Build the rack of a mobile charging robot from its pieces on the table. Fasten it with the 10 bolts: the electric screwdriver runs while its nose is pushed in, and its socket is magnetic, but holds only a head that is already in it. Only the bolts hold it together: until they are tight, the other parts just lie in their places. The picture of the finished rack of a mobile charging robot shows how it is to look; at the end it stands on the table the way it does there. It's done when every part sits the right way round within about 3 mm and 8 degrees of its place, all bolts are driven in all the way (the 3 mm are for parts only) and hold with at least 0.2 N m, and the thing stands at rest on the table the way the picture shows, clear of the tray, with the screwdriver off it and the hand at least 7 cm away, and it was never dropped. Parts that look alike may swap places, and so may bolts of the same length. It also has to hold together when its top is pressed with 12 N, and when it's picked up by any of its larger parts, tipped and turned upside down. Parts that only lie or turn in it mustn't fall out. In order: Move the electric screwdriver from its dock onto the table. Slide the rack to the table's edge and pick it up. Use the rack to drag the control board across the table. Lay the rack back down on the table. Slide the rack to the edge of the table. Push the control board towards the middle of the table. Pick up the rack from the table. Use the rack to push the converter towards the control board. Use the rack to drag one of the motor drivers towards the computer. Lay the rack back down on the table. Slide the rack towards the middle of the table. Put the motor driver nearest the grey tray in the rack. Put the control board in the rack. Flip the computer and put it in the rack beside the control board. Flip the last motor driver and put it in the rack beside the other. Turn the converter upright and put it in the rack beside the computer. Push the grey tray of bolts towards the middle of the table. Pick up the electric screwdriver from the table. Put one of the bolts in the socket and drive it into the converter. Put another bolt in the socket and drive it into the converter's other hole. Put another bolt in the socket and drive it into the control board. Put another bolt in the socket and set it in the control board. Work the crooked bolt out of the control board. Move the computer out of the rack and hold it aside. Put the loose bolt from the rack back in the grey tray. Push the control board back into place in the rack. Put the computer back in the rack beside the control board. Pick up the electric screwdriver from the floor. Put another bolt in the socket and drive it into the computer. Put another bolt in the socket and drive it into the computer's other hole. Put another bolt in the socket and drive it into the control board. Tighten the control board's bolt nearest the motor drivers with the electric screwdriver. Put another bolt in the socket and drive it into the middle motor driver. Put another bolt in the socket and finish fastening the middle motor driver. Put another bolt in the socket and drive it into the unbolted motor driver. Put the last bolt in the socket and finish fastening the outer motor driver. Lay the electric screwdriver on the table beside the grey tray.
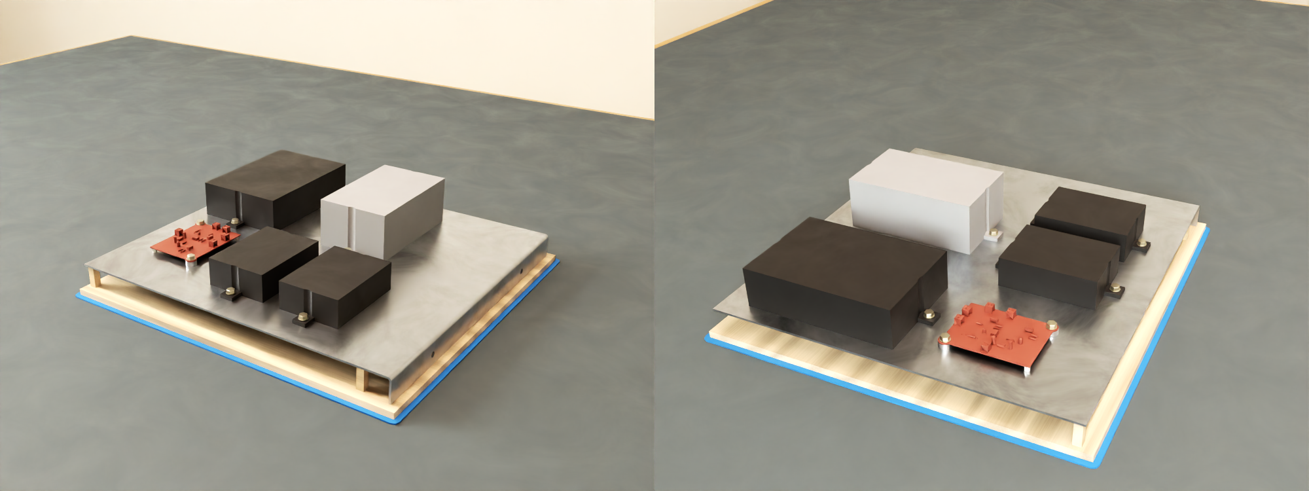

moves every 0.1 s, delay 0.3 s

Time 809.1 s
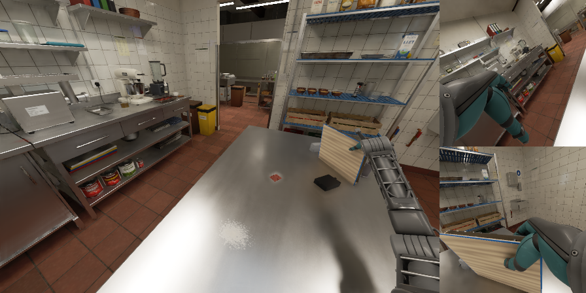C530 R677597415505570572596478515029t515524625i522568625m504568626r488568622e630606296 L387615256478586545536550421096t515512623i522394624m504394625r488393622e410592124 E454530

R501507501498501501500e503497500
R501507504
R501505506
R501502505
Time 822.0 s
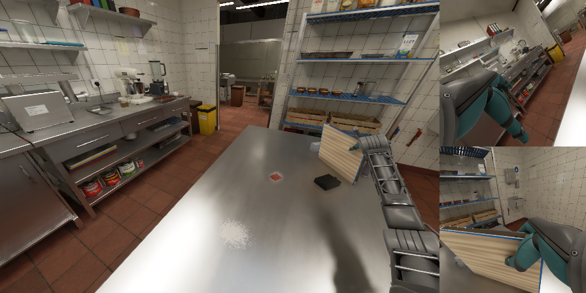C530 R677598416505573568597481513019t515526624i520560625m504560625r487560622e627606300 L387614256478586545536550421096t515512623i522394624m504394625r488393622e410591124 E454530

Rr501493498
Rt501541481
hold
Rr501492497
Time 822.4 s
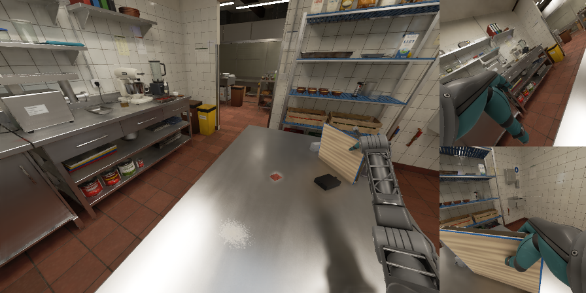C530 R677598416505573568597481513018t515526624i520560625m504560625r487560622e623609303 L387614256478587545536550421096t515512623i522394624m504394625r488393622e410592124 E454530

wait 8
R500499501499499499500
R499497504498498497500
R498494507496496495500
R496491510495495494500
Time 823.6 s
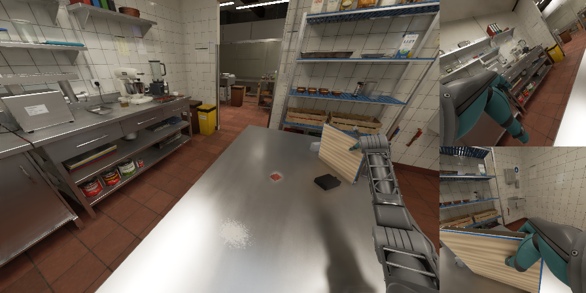C530 R677598416505573568597480513018t515526624i520560625m504560625r487560622e623609303 L387614256478587545536550421096t515512623i522394624m504394625r488393622e410591124 E454530

R496490511495495493500
R496488510496495493500
R496489509495495493500
R496489510495495493500
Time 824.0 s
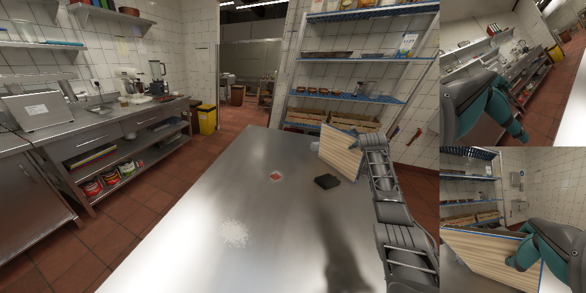C530 R676596419507576565595475519018t515526624i520560625m504560625r487560622e623607304 L387614256478587545536550421096t515512623i522394624m504394625r488393622e410591125 E454530

R496489510496495492500t500541481
R495490510496495493500i500474487
R495490510495496493500
R495490510495496493500i499474488m501486493
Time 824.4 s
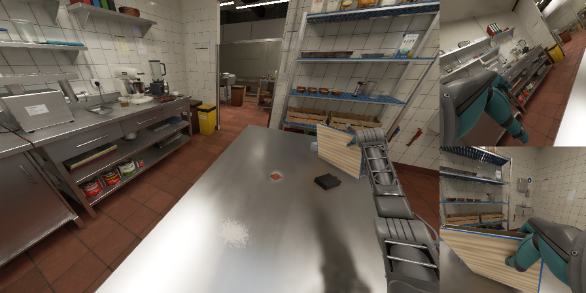C530 R675593422510579561590467528018t515526624i520560625m504560625r487560622e624602306 L387614256478587545536550421096t515512623i522394624m504394625r488393622e410591125 E454530

R495490510496495493500i499475488
R494491510496495493500i498476489
R494492509496495493500
R494493509496495493500
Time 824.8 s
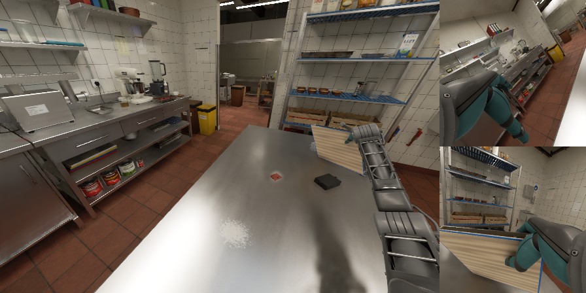C530 R673590425515581557584460535019t514526624i522559625m504560625r487560622e624598308 L387613256478587545536550421096t515512623i522394624m504394625r488393622e410591125 E454530

R494493509496495493500i497477489
R494493510496495493500
R493494510496495493500t502542481i497478490
R493495509496496493500i495480490
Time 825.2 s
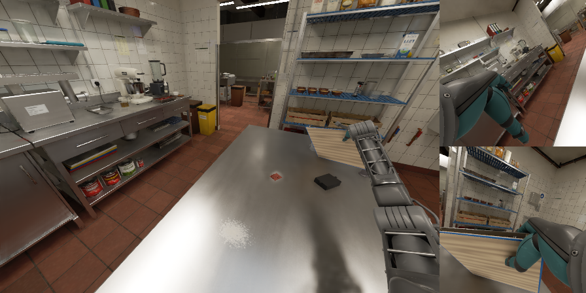C530 R671588429519582553577454544019t514525624i522559625m504560625r487560622e623594309 L387614256478587545536550421096t515512623i522394624m504394625r488393622e410591125 E454530

R492495509496496493500i497478489
R492495510496495493500i502473487m501487494
R492495510496495493500t504542480i503473486r501494498
R492496510496495493500i499476489
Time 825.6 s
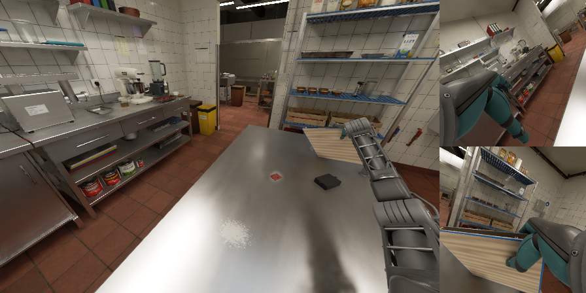C530 R668586432523583550569450552019t512525624i516559625m504559625r487559622e623590311 L387614256478587545536550421096t515512623i522394624m504394625r488393622e410591125 E454530

R492496509496495494500i498478490
R492497508496495494500t505543480i499477489
R493497507497495494500
R492498508497495493500i498478489
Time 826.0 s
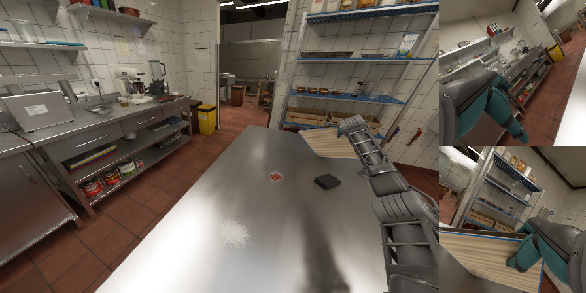C530 R664584436528584547560447560019t512525624i520558625m505559625r487559622e622585312 L387614256478587545536550421096t515512623i522394624m504394625r488393622e410591125 E454530

R492498508496495493500i499477489
R492498508496495494500t505543480
R495498507498496495500
R498498504
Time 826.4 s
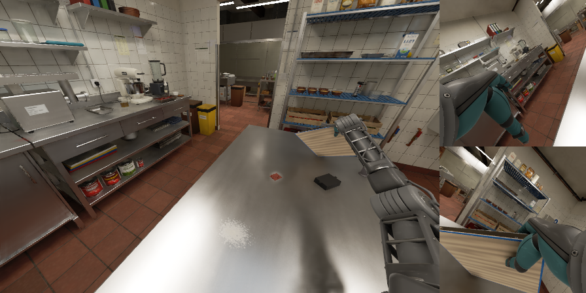C530 R661584438533583544550445566019t512525624i520558625m505559625r487559622e621582314 L387614256478587545536550421096t515512623i522394624m504394625r488393622e410591125 E454530

hold
Rt506544479m500488494
hold
hold
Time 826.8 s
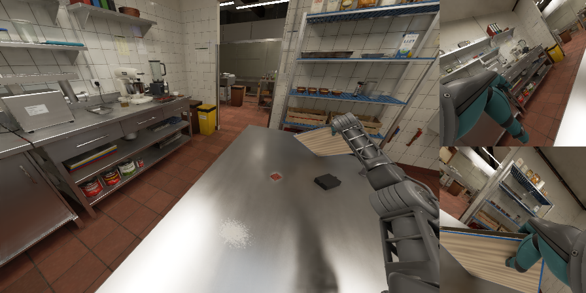C530 R659583440536583542544445570019t513525624i520558625m505558625r487559622e620579315 L387614256478587545536550421096t515512623i522394624m504394625r488393622e410591125 E454530

hold
Ri499476488
hold
Ri499477489
Ri497479490
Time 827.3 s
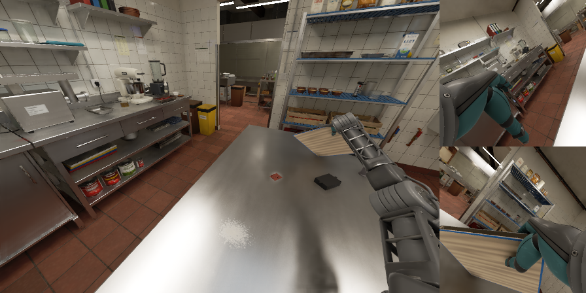C530 R659583440536583542545445570019t513525624i520558625m505558625r487558622e620579315 L387614256478587545536550421096t515512623i522394624m504394625r488393622e410591125 E454530

hold
Ri499477489
Rt506544479i498478489
hold
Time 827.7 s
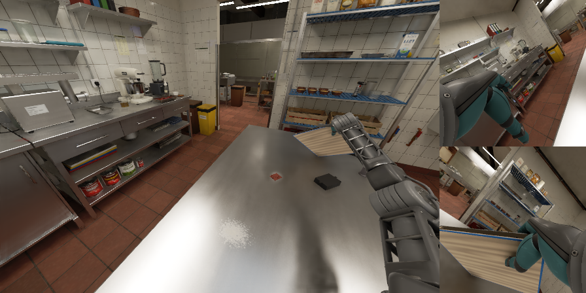C530 R659583440536583542544445570019t514525624i521558625m505558625r487558622e620579315 L387614256478587545536550421096t515512623i522394624m504394625r488393622e410591125 E454530

Ri500475488
Ri501474487
Ri500475488m500489495
Ri498477489
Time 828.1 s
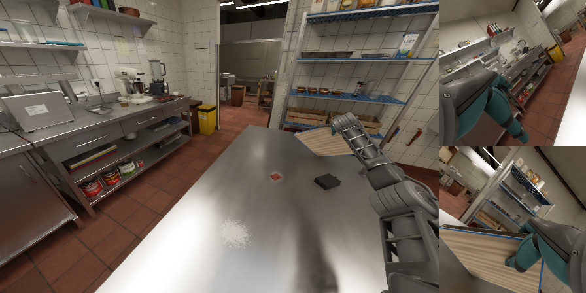C530 R659583440536583542544445570019t514525624i518558625m505558625r487557622e620579315 L387614256478587545536550421096t515512623i522394624m504394625r488393622e410591125 E454530

hold
Ri498478489
hold
Ri498477489
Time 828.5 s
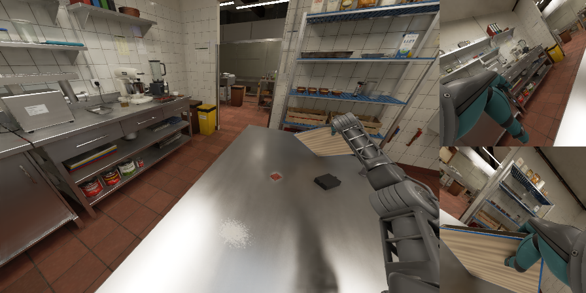C530 R659583440536583542544445570019t515525624i522558625m504558625r487557622e620579315 L387614256478587545536550421096t515512623i522394624m504394625r488393622e410591125 E454530

Ri501473487
Ri500474487
Ri497477489
Ri497478490
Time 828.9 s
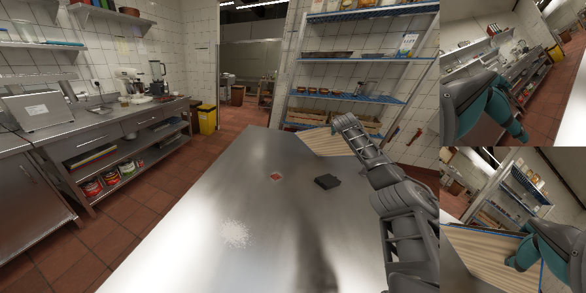C530 R659583440536583542544445570018t516525624i519559625m504558625r487556621e620579315 L387614256478587545536550421096t515512623i522394624m504394625r488393622e410591125 E454530

Rt504544479i496479490
Ri495480491
Ri494482492
hold
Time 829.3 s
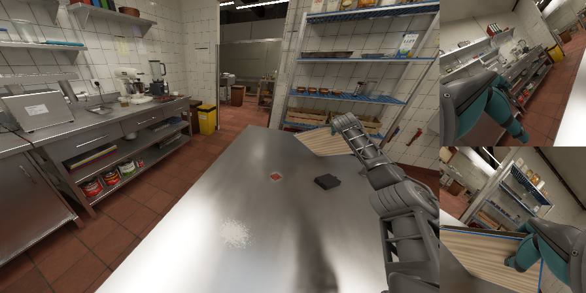C530 R659583440536583542544445570018t515524624i524558625m504558625r487558622e620579315 L387614256478587545536550421096t515512623i522394624m504394625r488393622e410591125 E454530

Ri499476488
R501499501500500500500i496478489m501490495
Ri496479490
Ri497477489
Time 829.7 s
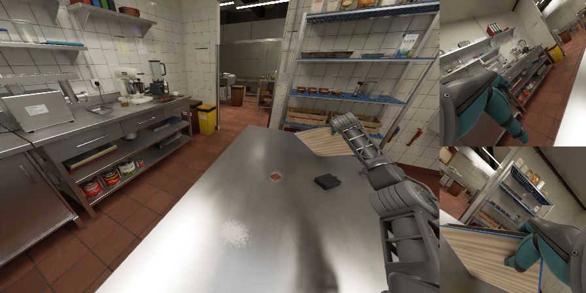C530 R659583440536583543544444570019t516525624i524559626m504558625r487557621e620579315 L387614256478587545536550421096t515512623i522394624m504394625r488393622e410591125 E454530

R501499501i500475488r501496499
Ri501474487
Ri497477489
Rt503544479r500495498
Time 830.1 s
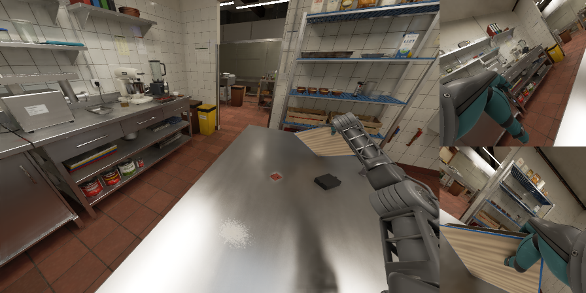C530 R659583440536583542544445571018t516525624i518559625m504558625r487556621e620579315 L387614256478587545536550421096t515512623i522394624m504394625r488393622e410591125 E454530

hold
R503499500i497478490 B501501500
R505499499 B504501500
R508499497i497477489 B508502500
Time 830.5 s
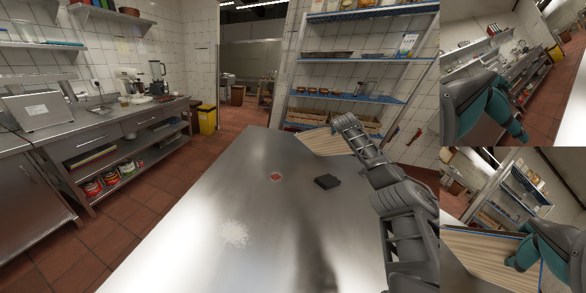C530 R659583440536583542544445571019t515524624i523558625m504558625r487557622e620579315 L387614256478587545536550421096t515512623i522394624m504394625r488393622e410591125 E454530

R510499497i499476488 B510503500
R512499495 B512504500
R514500493i497478489 B514504501
R515499493i498477489 B514504501
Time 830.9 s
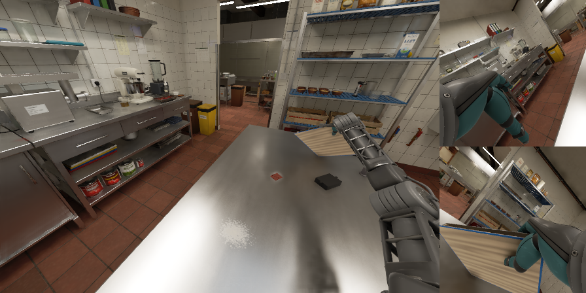C530 R660582436536583542545445570019t516525624i521559625m504558625r487557621e619579311 L385612254478587545535550421096t515512623i522394624m504394625r488393622e407590123 E454530

R514499495 B514504501
R513499495 B512504500
R511500495 B511504500
R509500496 B508503500
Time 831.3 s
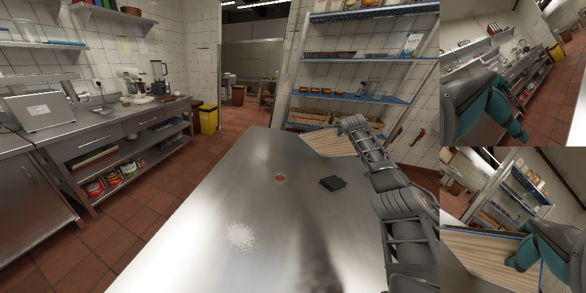C531 R660585435536583542545445570018t515524624i522558625m504558625r487557622e615585312 L381615255478587545536550421096t515512623i522394624m504394625r488393622e403593124 E454530

R506499498 B505501500
hold
hold
hold
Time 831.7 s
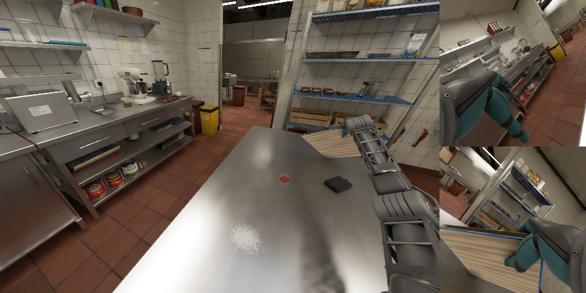C531 R670585431536583542545445570018t515525624i522558625m504558625r487557622e620586310 L385615256478587545535550421096t515512623i522394624m504394625r488393622e407593124 E454530

hold
hold
hold
hold
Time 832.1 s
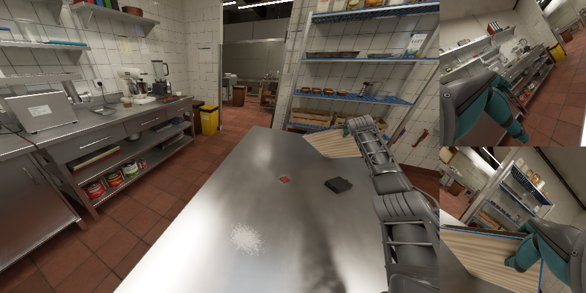C531 R671584430536583542545445570018t515524624i522558625m504558625r487557622e620586309 L385615255478587545535550421096t515512623i522394624m504394625r488393622e407593124 E454530

hold
hold
Rt503544479
R500496500
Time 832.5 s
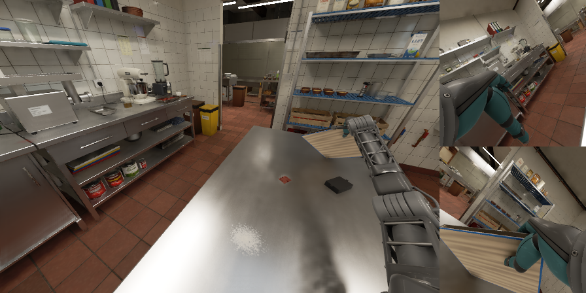C531 R671584430536583542545445570018t515524624i522558625m504558625r487557622e621586309 L385615256478587545535550421096t515512623i522394624m504394625r488393622e407593124 E454530

hold
hold
L501501501
L501504501
R500495501 L501509501e500509500
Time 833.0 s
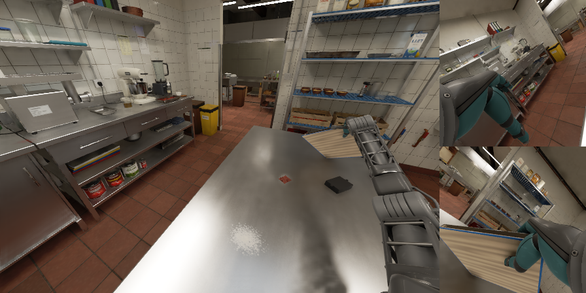C531 R671584430536583542545445570019t515524624i522558625m504558625r487557622e621586309 L385615256478587545535550421096t515512623i522394624m504394625r488393622e407593124 E454530

L500514501e500515500
R500496501 L500516501e500518500
L500514501e500515500
L501513501
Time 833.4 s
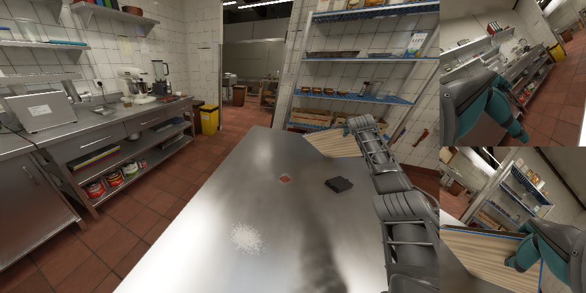C531 R669585428536583542545445570019t515524624i522558625m504558625r487557622e619587307 L383618253478587545535550421096t515512623i522394624m504394625r488393622e405594121 E454530

R500497500 L501508501e500509500
hold
hold
hold
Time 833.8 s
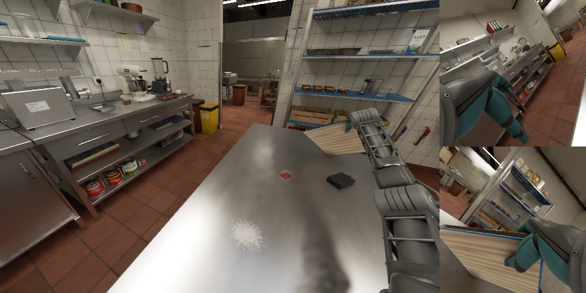C530 R672577430537583542546445570019t515524624i522558625m504558625r487557622e621581310 L386616256479587545535550421096t515512623i522394624m504394625r488393622e408593124 E454530

hold
R500497501
hold
hold
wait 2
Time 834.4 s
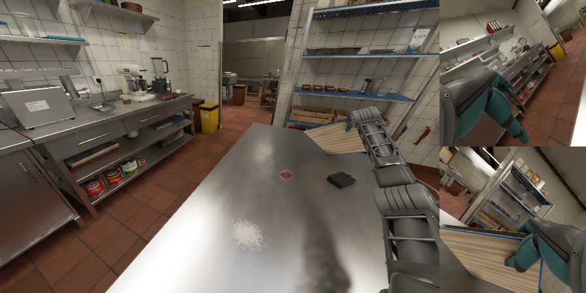C530 R669574434536583543544445570019t515524624i522558625m504558625r487557622e619579314 L386613256478587545536550421096t515512623i522394624m504394625r488393622e409591124 E454530

Rt502544479
hold
hold
hold
hold
hold
hold
Rr501495498
hold
hold
hold
hold
hold
hold
hold
hold
Rt503544479
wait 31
Rm500490496
hold
hold
Ri498476488
hold
hold
hold
Rm501490495
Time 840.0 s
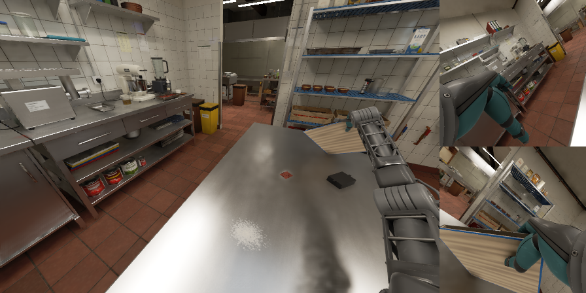C530 R669574434536583543544445570019t515525624i521558625m503558626r487557622e619579314 L386613256478587545536550421096t515512623i522394624m504394625r488393622e409591124 E454530

hold
hold
hold
hold
hold
hold
hold
hold
hold
hold
Rr501495499
hold
hold
Rr501494498
Rt502544479
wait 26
R500496501
R498491500502500497500
R496486499505500495500
R494483499507500494500i499477489
R494481499507500494500
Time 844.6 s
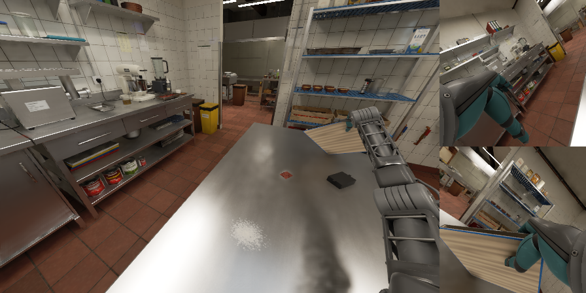C530 R669574434536583543544445570019t514524624i520558625m503558625r487557622e619579314 L386613256478587545536550421096t515512623i522394624m504394625r488393622e409591124 E454530

R495482500507500494500
R496483499508501493500i498479490
R495484499508502493500m501491496
R494485499508502494500i498480491
